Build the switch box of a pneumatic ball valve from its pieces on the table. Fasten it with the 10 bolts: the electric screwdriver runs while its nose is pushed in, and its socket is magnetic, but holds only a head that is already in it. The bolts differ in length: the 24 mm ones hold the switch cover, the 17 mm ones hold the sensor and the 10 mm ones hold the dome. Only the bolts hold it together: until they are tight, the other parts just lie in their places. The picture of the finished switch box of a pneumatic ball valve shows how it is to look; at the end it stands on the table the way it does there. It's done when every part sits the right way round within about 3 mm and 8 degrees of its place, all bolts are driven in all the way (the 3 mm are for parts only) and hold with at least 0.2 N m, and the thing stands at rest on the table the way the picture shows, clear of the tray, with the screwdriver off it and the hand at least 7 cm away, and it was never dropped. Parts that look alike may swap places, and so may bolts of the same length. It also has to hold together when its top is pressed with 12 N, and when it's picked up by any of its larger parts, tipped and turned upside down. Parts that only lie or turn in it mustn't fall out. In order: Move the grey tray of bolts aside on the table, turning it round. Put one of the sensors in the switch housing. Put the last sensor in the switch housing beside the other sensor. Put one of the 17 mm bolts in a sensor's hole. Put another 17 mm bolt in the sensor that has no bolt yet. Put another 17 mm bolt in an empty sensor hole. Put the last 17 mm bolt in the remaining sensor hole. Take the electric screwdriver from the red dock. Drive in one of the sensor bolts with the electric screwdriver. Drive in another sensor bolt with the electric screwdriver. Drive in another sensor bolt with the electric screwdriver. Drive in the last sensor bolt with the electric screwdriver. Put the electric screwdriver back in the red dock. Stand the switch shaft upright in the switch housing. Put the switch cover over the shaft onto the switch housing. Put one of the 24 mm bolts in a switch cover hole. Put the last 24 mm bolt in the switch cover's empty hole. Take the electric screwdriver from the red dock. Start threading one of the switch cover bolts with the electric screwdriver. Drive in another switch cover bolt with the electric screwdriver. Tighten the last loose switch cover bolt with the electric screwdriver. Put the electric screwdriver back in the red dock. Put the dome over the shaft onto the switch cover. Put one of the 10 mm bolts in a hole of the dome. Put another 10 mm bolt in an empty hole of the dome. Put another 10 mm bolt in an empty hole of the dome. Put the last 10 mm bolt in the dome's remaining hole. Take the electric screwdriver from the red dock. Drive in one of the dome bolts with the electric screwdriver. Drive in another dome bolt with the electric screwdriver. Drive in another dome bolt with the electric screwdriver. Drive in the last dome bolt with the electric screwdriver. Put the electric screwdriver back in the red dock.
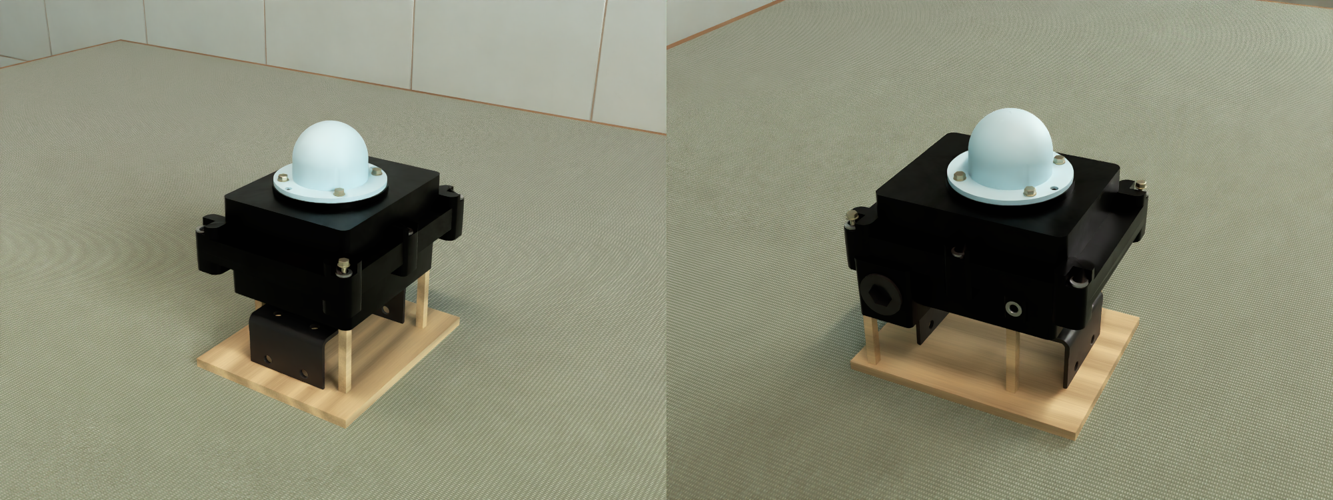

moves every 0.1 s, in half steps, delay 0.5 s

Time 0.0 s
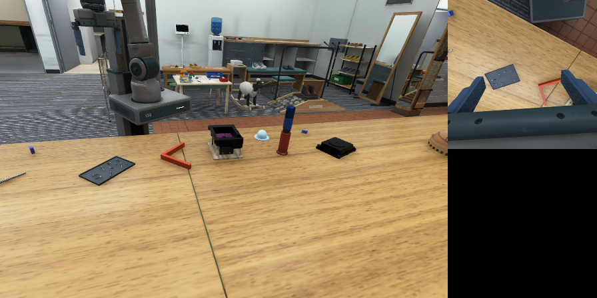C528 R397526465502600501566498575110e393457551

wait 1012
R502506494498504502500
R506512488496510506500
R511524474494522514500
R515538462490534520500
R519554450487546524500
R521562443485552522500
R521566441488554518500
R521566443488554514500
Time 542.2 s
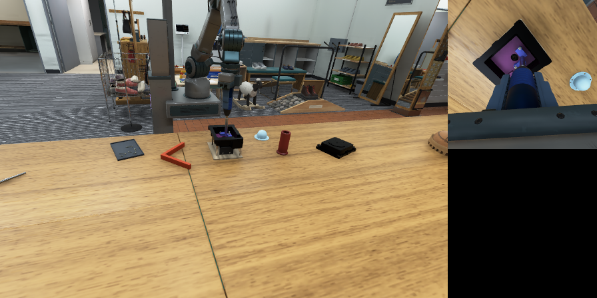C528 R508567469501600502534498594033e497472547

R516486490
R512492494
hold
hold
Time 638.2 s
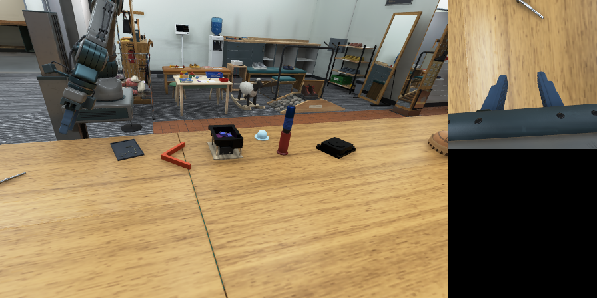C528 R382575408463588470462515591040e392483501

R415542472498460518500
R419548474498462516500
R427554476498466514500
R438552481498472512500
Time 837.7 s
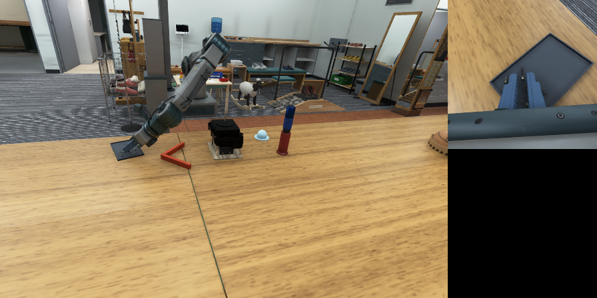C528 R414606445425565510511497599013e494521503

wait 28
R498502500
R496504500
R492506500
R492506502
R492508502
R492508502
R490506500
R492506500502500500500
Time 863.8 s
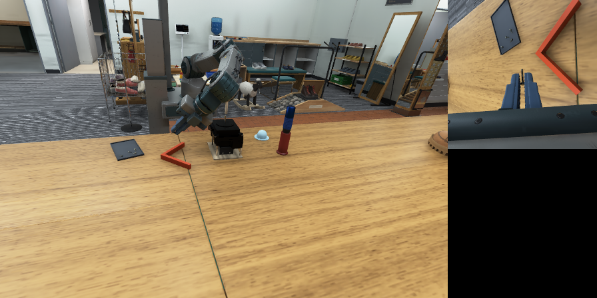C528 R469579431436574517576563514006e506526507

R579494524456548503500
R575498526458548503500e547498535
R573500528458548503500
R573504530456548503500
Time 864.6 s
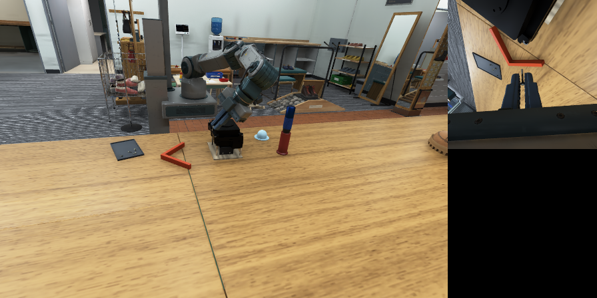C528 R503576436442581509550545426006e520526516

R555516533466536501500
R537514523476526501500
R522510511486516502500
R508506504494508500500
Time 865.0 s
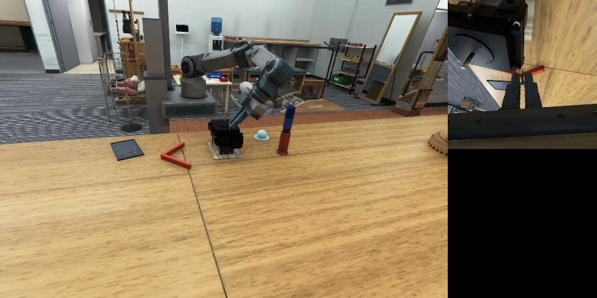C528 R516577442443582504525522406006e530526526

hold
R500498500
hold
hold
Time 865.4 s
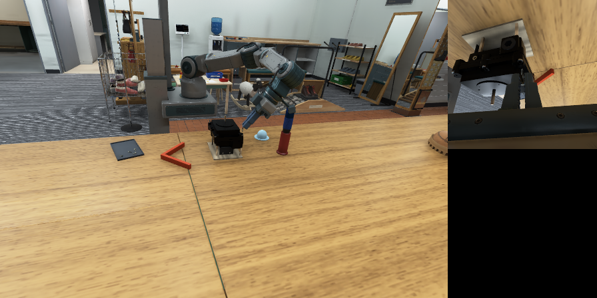C528 R526580447442581499501500400006e536528532

hold
hold
hold
hold
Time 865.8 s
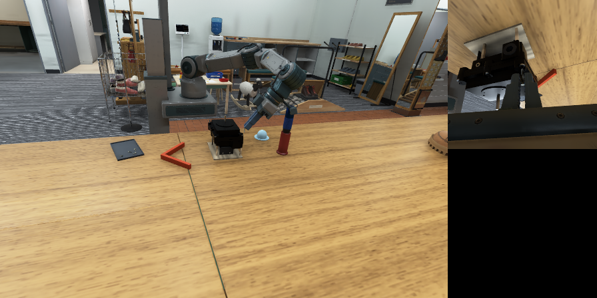C528 R527580447442582499500499400006e536528532

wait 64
R498502502
R496502502
R494504502
R492504500502500502500
R494508500
R498508500
R500508502
R500506500
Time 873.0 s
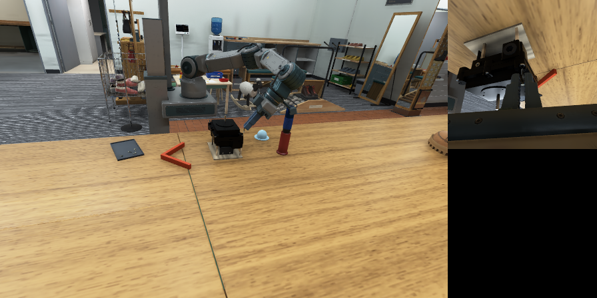C528 R526581448442582499500499400006e536528533

R500506500
R500506500
R500506500
R500506500
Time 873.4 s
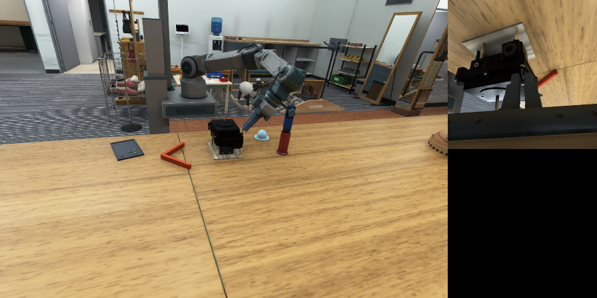C528 R525582448441581500500500400006e536529532

R500506500
R500504500
R500504500
R500504500
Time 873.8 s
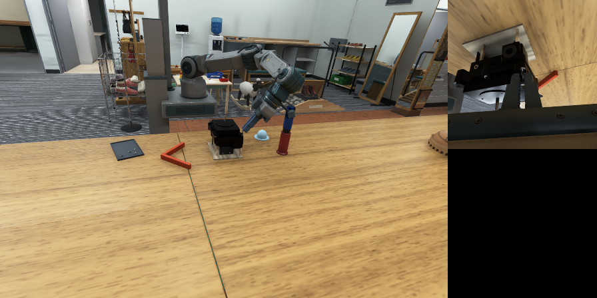C528 R525583448441581500500500400006e536529532

R500504502
R500504500
Re502508500
hold
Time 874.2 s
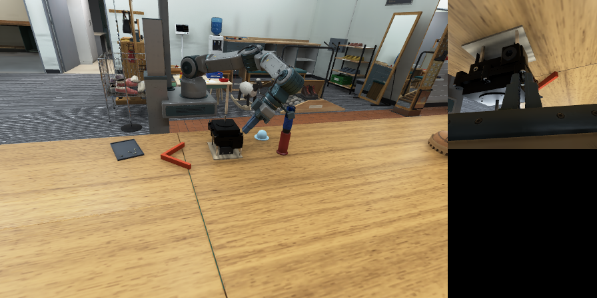C528 R525584448441581500500500400006e536530532

hold
hold
hold
hold
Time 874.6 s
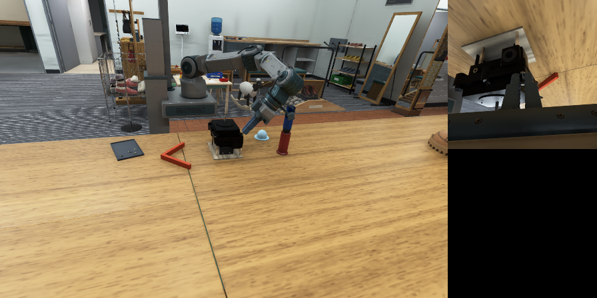C528 R525585447441581500500500400006e536531532

hold
hold
hold
hold
hold
R500500500500500500505
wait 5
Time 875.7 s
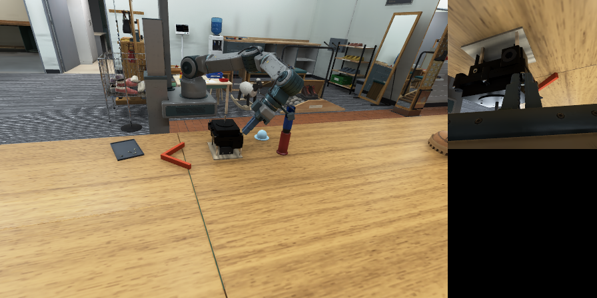C528 R525585448441581500500500400006e537531532

hold
hold
hold
hold
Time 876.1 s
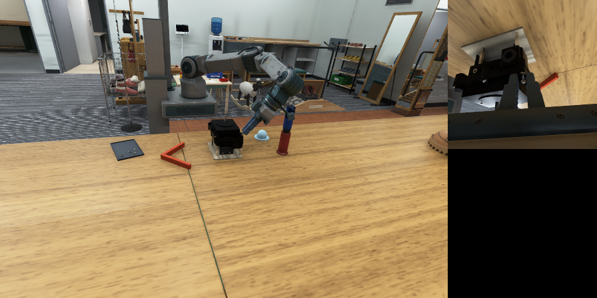C528 R525585447441581500500500400011e537531532

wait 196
R500498500
R502494500
R504488500
R506480500500496498500
R510466504504488498500
R518452508508476496500
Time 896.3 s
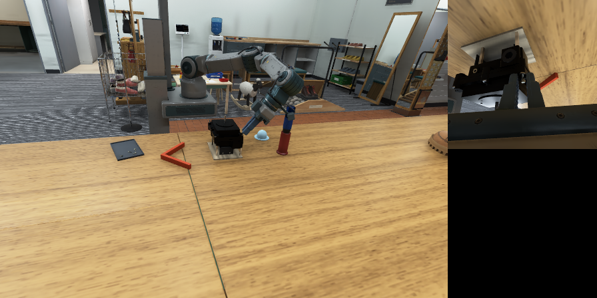C528 R525585447441581500500500400011e537531532

R528442511512462494500
R536440513516448492500
R542444515518440490500
R546454517520436490503
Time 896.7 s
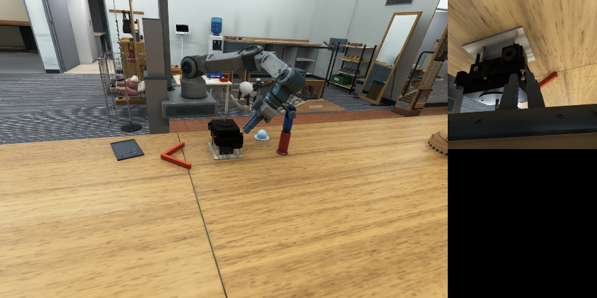C528 R526582447442582499502500400011e536529533

R544460515520436490500
R544466513520436490509e491454532
R542470513520436490500
R542474513520436490512
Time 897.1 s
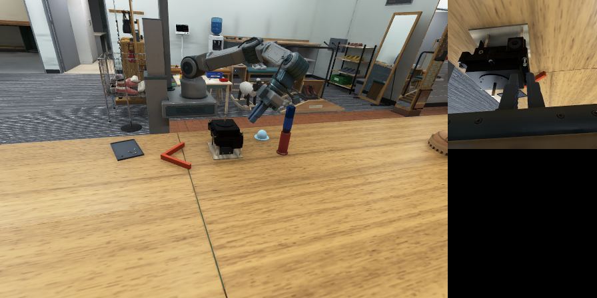C528 R534570450449585489537510408011e537518540

R542476513520434490500
R544480515520434488512
R544484515520434488500
R544486515520436490510
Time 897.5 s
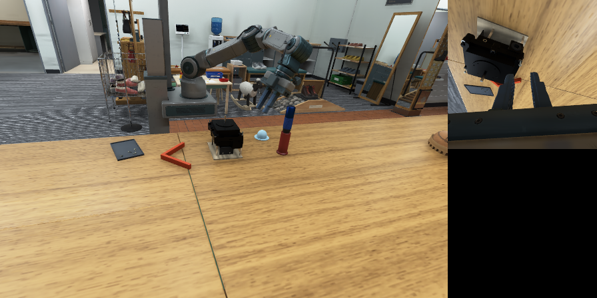C528 R543562454461590481574518435023e535508547

R546488515520436490500
R546492515520436490503
R544494513520434488500
R544496513520434488500
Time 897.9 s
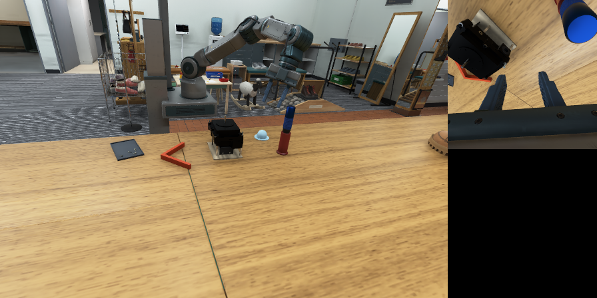C528 R551558457478595480596518479047e531499549

R542500513520438490500
R538506513518444492500
R530508509514458492500
R520506506508472494500
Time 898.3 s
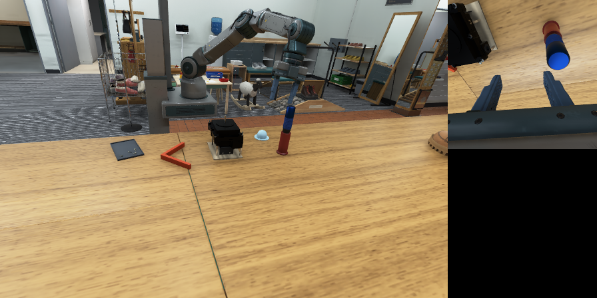C528 R560556461492599487596511526060e526495546

R510504504504484496500
hold
hold
hold
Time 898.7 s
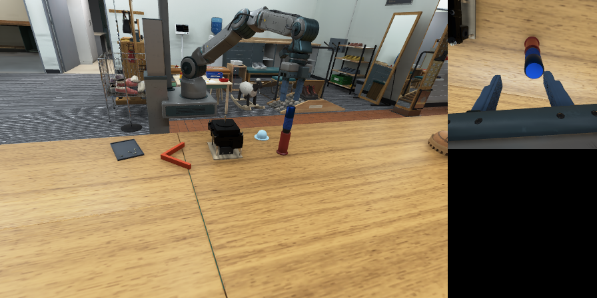C528 R567556463500600497581502559060e523497540

hold
hold
hold
hold
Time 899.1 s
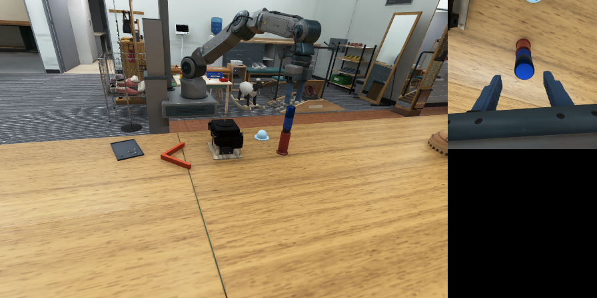C528 R569557464502600500574498567060e523498539

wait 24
R500502500500500500497
R502508502500500500507
R502518504500500502495e510510504
R502530506
R500540506
R498550504
R498556504
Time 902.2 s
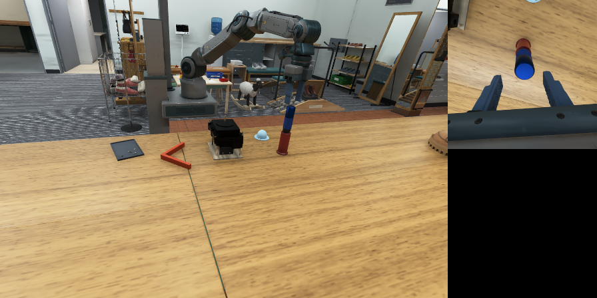C528 R568557464502600500574498567057e523498539

R500560502
R502558500500500500503
R500554498
R500546498
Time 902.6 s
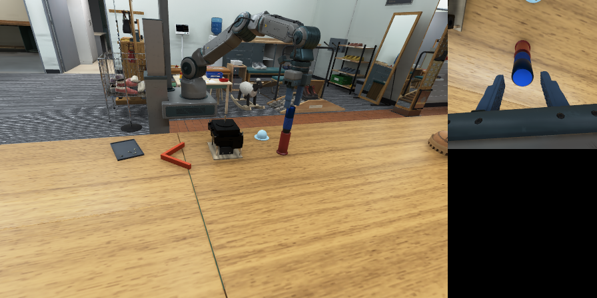C528 R569565465502600500574499567052e525499540

R500530500500500500496
R500516500
hold
hold
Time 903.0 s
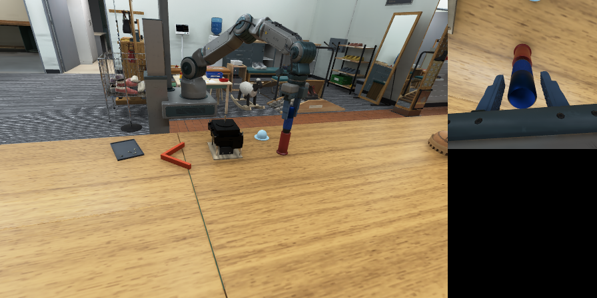C528 R569576465501600500574499567055e527502539

hold
hold
hold
hold
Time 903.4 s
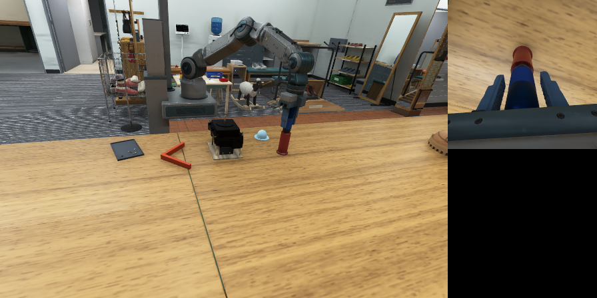C528 R569582465501600500574499567051e528504539

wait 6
R500502500
R500504500
R500508500
R500508500
R500508500
R500508500
R500500500
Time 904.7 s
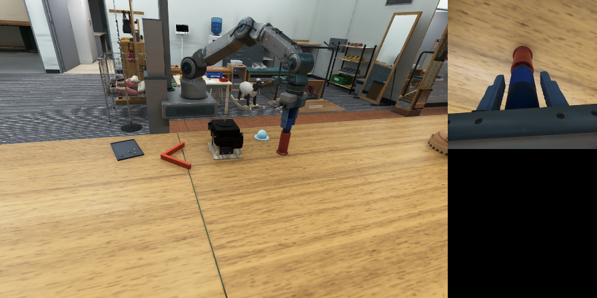C528 R569582465501600500574499567051e528504539

hold
hold
hold
hold
hold
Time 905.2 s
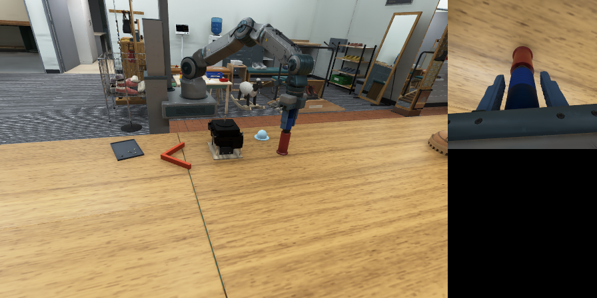C528 R569583465501600500574499567051e528504539

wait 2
R500500500500500500460
R500500500500500500460
R500500502500500500460
R500500502500500500490
R500500502500500500490
R500500502500500500490
hold
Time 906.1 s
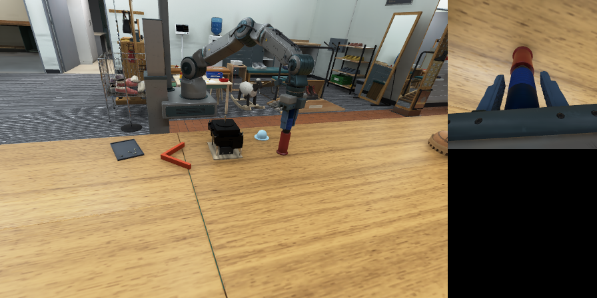C528 R569583465501600500574499567033e528504539

hold
hold
R500500500502500500500
hold
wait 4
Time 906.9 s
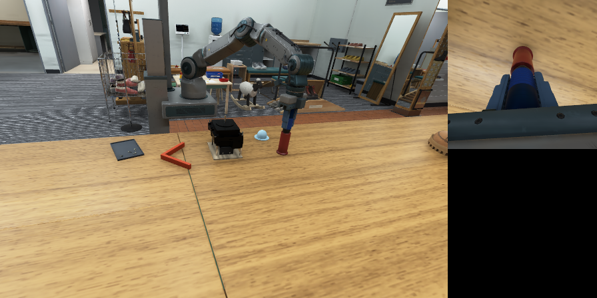C528 R569583465501600500574499567033e528504539

hold
hold
hold
R500500502
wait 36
R500498502
R500490500
R502478500
R502458500
R500440500
R500428500
R498422500
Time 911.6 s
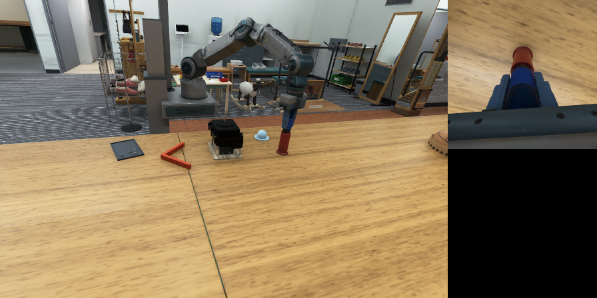C528 R569583465501600501574499567033e528504539

R490424498
R478430491
R460444487
R442460483
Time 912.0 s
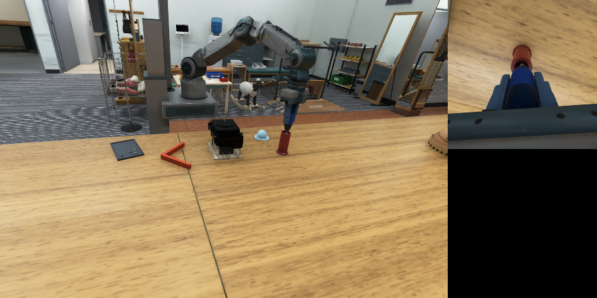C528 R569574465501600501574499567033e526501539

R425472476
R415482470
R413486468
R415486468
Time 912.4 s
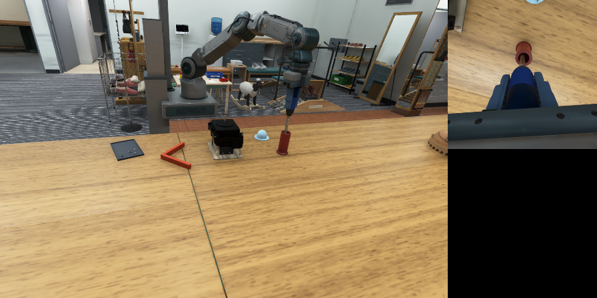C528 R566560464501600501574499567033e522497539

R413486468
R415488468e472486489
R421490472500500500500
R437492478
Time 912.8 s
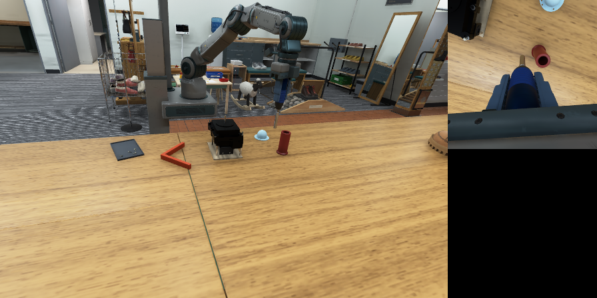C528 R549555458501600501574498567033e515491538

R454494485
R472496491
hold
hold
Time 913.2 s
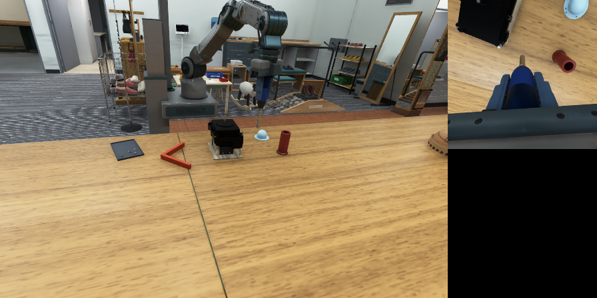C528 R532553451502600501574498567033e509488535

R500498500
hold
hold
hold
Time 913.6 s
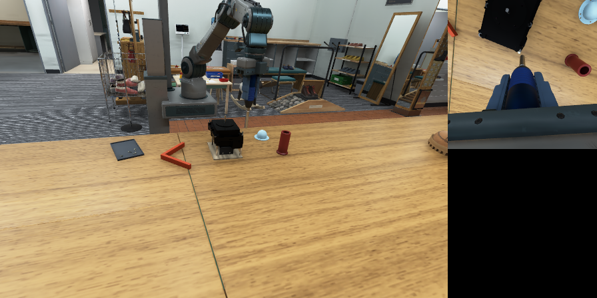C528 R525552449502600501574498567033e506487534

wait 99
R498500500
R494504502
R492506502
R492506502
R494506502
R494506502
R496506500
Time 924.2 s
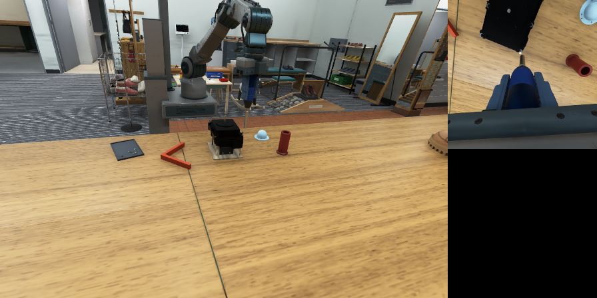C528 R525553449502600501574498567033e506487534

R498506500
R500508500
R500506502
R500506502
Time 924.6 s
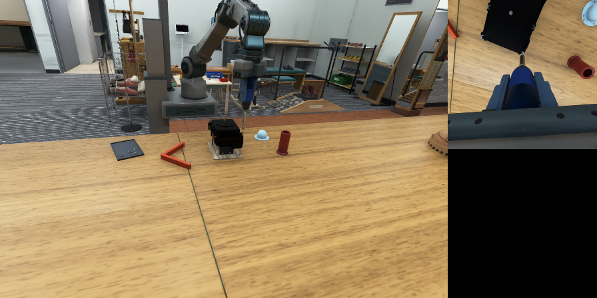C528 R523554449502600501574498567033e506487534

R500504502
R500506502
R500508502
hold
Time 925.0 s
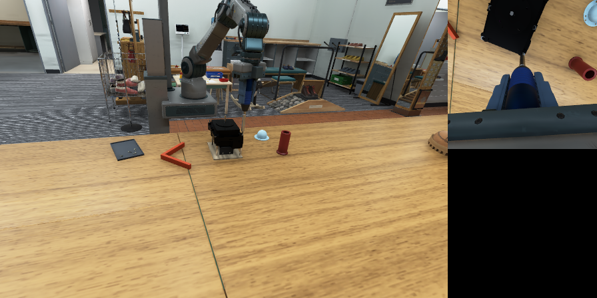C528 R523556449502600501574498567033e506487534

R500508500
hold
R500508500
hold
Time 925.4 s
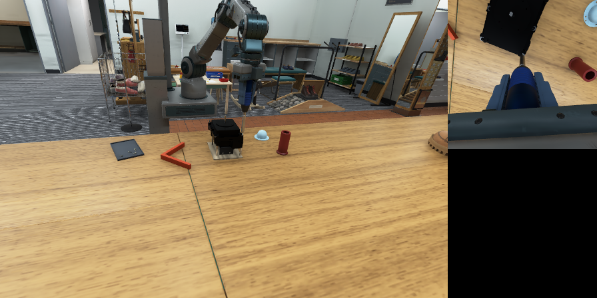C528 R523557450502600501574498567033e506487534

R500506500500500500500
hold
R500502500
R500500502
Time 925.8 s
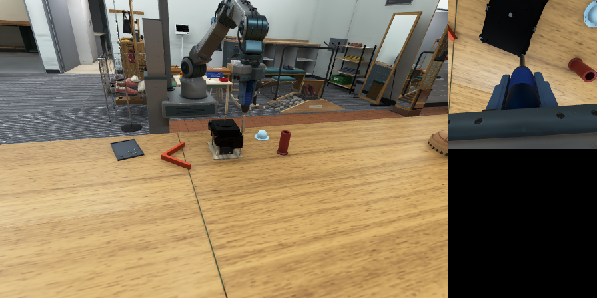C528 R523557450502600501574498567033e506487534

hold
R500500500
hold
hold
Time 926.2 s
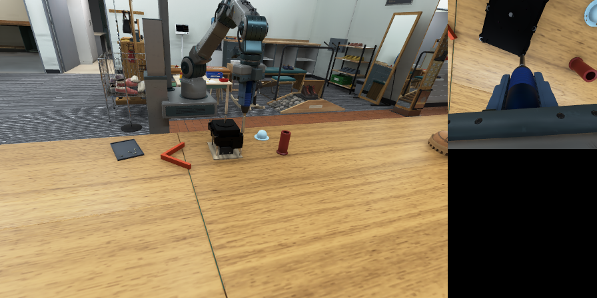C528 R523557450502600501574498567033e506487534

R500500502
hold
hold
hold
hold
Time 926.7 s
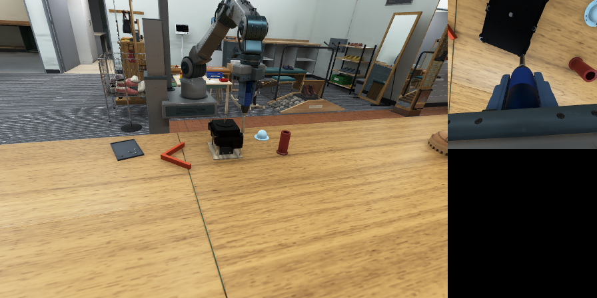C528 R523557450502600501574498567033e506487534

hold
hold
hold
hold
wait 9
